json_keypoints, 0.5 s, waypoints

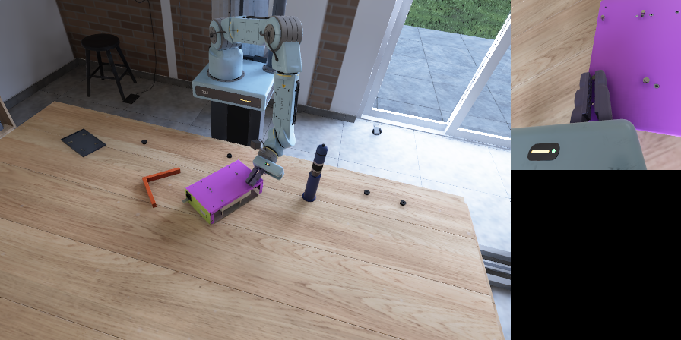R 604 272 80, 87 -32 -38, -34 -94 0, 6. Base. Camera 1325 427 825, -71 -14 -69, -26 96 7
{"arm": {"points": [500.1, 309.6, 126.4, 608.7, 283.7, 80.5, 599.8, 259.5, 80.4]}, "base": [0.0, 0.0, 0.000]}

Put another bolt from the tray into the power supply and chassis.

{"arm": {"points": [500.1, 309.6, 125.3, 611.3, 290.8, 79.5, 597.3, 252.4, 79.3]}}
